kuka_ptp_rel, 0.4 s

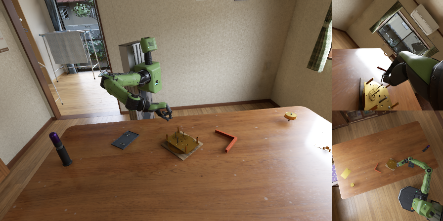R joints -15 110 78 51 81, 535 -450 903, 47 20 -86, 53 71 46, 0, tips 16 39 124, 16 56 125, 6 44 70, -10 41 62. Torso joints 420. Base. Camera 1007 -1127 1440, -50 70 -51, 83 55 -6

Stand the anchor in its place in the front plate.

PTP_REL {A1 -0.91, A2 -1.58, A3 2.46, A4 -2.86, A5 -16.97}
GRIP(0.3)
